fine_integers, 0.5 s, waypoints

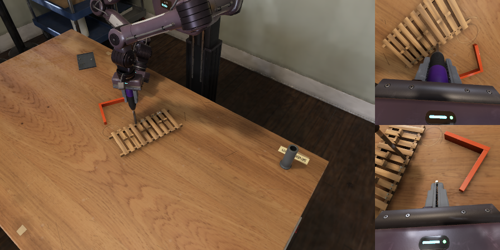R 358 -83 59, 65 17 -74, 13 -98 -11, 2. L 459 31 169, 0 0 -100, 51 -86 0, 31. Base. Camera 994 727 964, -53 -40 -75, -61 79 1
35848,-8254,5947,-27939,-1274,-10579,164,45895,3144,16858,-30299,-8258,-52,3104,0,0,0

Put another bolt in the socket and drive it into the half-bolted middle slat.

41381,3896,4836,-26881,-3027,-13473,0,45907,3190,16661,-30320,-8263,-49,0,-4,1,-4
